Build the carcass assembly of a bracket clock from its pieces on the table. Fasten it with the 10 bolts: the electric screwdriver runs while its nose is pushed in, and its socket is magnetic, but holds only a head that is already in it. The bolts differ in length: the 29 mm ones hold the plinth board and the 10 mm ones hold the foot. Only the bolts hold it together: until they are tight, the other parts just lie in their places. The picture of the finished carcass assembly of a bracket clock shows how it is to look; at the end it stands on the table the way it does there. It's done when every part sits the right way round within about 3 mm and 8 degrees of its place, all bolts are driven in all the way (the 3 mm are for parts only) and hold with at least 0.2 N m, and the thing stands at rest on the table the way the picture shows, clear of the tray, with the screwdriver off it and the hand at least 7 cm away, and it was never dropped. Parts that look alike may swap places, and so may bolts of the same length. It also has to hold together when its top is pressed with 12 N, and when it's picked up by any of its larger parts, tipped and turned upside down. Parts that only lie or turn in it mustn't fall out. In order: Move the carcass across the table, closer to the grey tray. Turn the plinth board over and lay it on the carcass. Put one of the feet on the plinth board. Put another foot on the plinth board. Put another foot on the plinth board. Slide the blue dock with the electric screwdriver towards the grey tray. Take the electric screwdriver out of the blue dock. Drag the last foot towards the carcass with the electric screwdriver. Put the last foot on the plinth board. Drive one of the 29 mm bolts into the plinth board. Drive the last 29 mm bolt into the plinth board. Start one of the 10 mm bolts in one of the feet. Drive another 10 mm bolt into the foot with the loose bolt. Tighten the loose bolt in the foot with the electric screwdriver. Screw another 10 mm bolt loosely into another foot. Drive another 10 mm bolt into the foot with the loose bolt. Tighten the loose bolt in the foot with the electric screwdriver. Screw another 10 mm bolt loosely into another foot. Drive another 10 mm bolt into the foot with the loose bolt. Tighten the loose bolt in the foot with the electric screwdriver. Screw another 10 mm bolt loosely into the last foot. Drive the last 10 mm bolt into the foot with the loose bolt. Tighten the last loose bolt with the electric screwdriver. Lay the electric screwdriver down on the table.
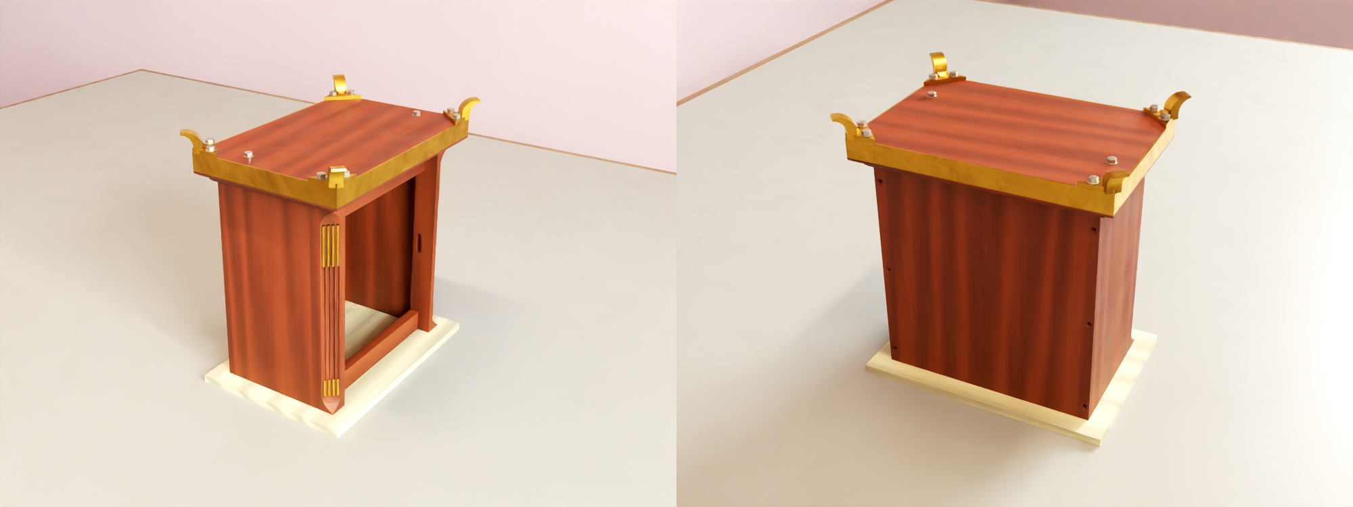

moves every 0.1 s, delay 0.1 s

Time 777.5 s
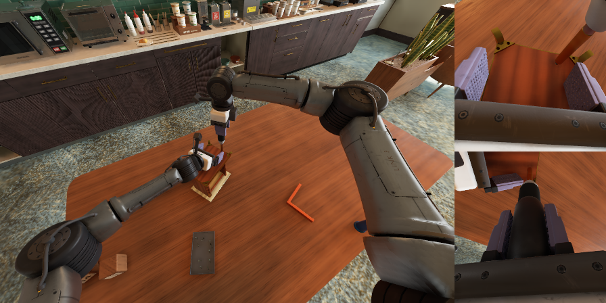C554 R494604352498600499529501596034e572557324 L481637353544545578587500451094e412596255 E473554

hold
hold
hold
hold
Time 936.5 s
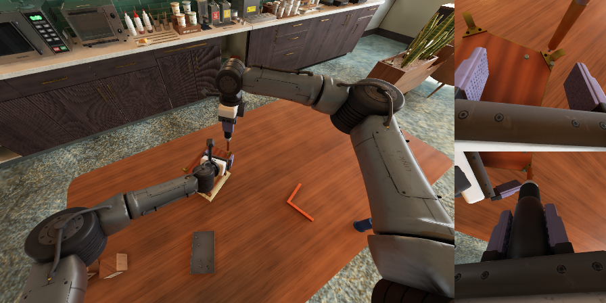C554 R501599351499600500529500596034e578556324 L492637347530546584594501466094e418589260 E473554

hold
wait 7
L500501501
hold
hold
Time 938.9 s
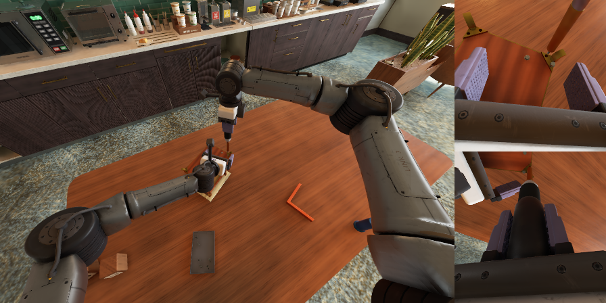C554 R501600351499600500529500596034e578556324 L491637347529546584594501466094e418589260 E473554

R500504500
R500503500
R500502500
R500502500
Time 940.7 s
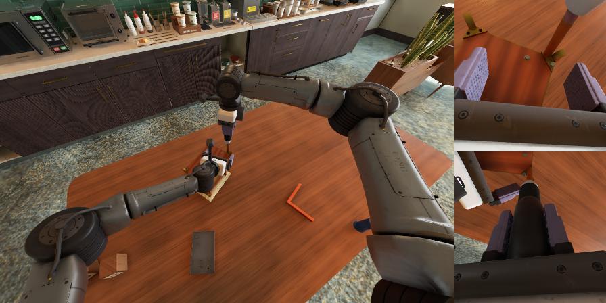C554 R501603351499600500529500596034e578558324 L491637347530546584594501466094e418589260 E473554

R500505499
R500505499
R500505500
hold
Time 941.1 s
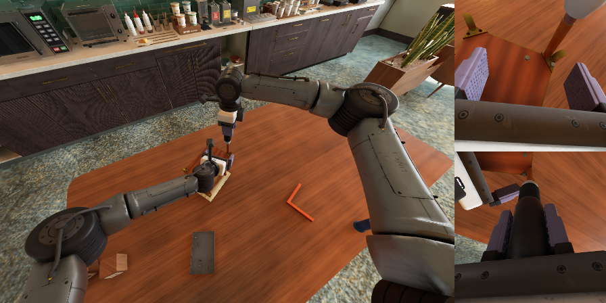C554 R501604351499600500529500596034e578558324 L491637347530546584594501466094e418589260 E473554

hold
hold
hold
R500505499
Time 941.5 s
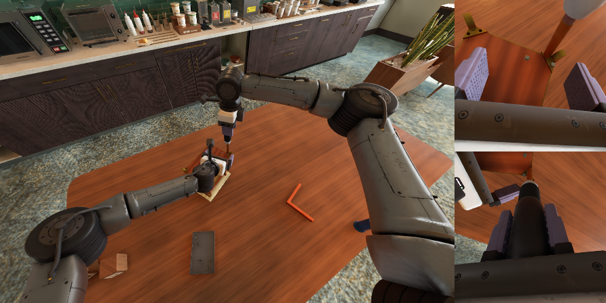C554 R501604351499600499529501596034e578558324 L491637347530546584594501466094e418589260 E473554

hold
hold
hold
hold
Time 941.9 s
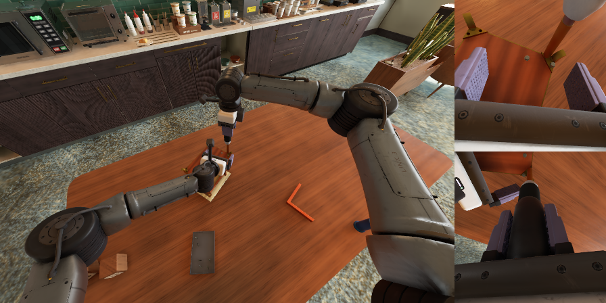C554 R501604351499600500529500596034e578558324 L491637347530546584594501466094e418589260 E473554

hold
hold
R500505500
hold
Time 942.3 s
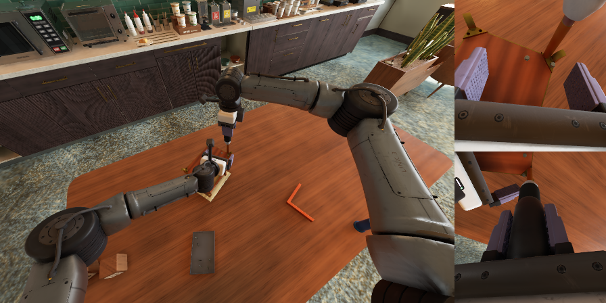C554 R501604351499600500529500596034e578558324 L491637347530546584594501466094e418589260 E473554

hold
hold
hold
hold
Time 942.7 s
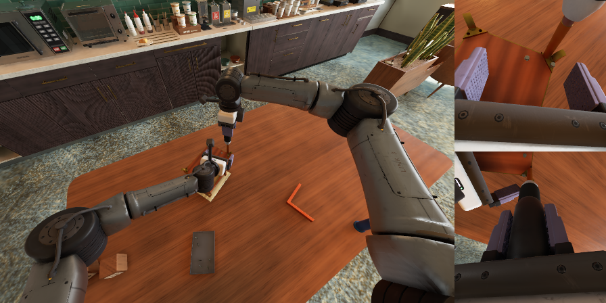C554 R501604351499600499529501596034e578559324 L491637347530546584594501466094e418589260 E473554

hold
R500505499
L500501499
hold
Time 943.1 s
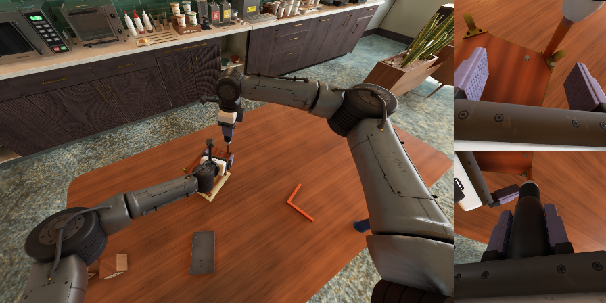C554 R501604351499600500529501596034e578559324 L491637347530546584594501466094e418589260 E473554

hold
hold
hold
hold
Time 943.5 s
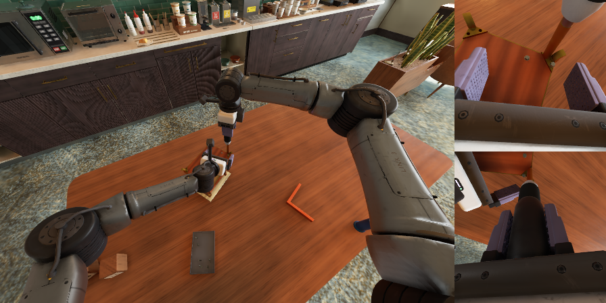C554 R501605351499600500529500596034e578559324 L491637347530546584594501466094e418589260 E473554

hold
R500505500
hold
hold
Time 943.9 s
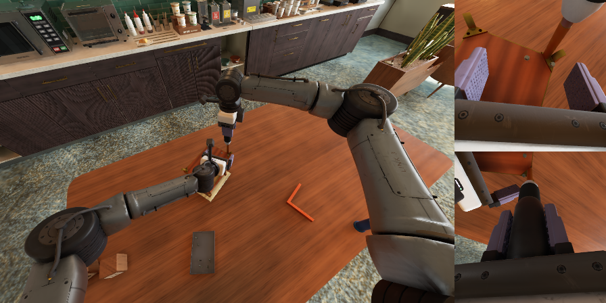C554 R501605351499600500529501596034e578559324 L491637347530546584594501466094e418589260 E473554

hold
hold
hold
hold
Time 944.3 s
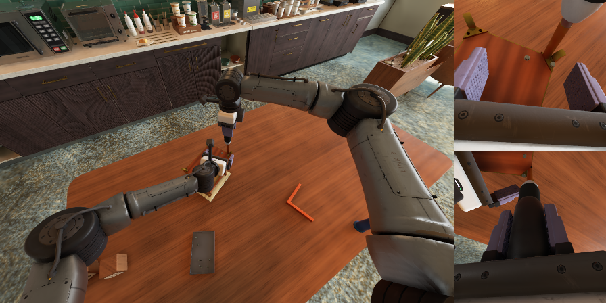C554 R501605351499600499529501596034e578559324 L491637347530546584594501466094e418589260 E473554

hold
hold
hold
hold
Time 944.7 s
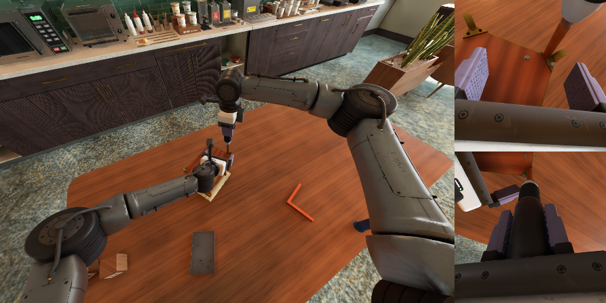C554 R501605351499600500529501596034e578559324 L491637347530546584594501466094e418589260 E473554

hold
hold
hold
hold
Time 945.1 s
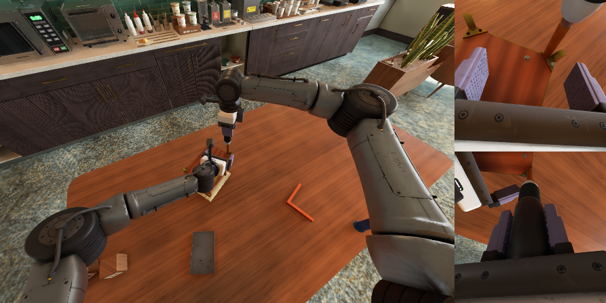C554 R501605351499600500529501596034e578559324 L491637347530546584594501466094e418589260 E473554

R500503499
R500499499
R500496499
R500494499
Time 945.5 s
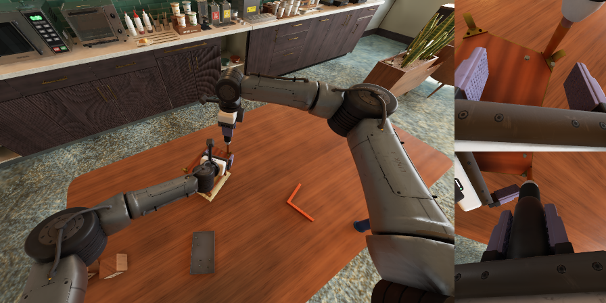C554 R501604351499600500529500596034e578559324 L491637347530546584594501466094e418589260 E473554

R500491498
R501487497
R501491494
R502496491
